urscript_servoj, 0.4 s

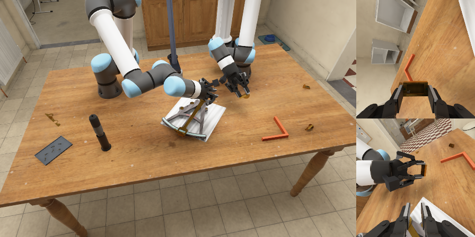R joints 25 22 103 118 34 120, 431 118 951, -40 73 -56, 86 8 -50, 21. L joints 24 1 154 195 127 -44, 403 281 906, 70 35 -62, -47 -42 -77, 47. Camera 1204 -166 1625, -69 10 -72, 17 98 -3
servoj([0.4319, 0.3758, 1.7974, 2.0621, 0.5954, 2.0980]) # right
rq_move(192) # right
servoj([0.4141, 0.0234, 2.6958, 3.4073, 2.2171, -0.7604]) # left
rq_move(115) # left

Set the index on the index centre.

servoj([0.4316, 0.3756, 1.7979, 2.0631, 0.5950, 2.0986]) # right
servoj([0.5967, 0.2386, 2.6871, 3.8961, 2.1628, -0.5971]) # left
rq_move(145) # left
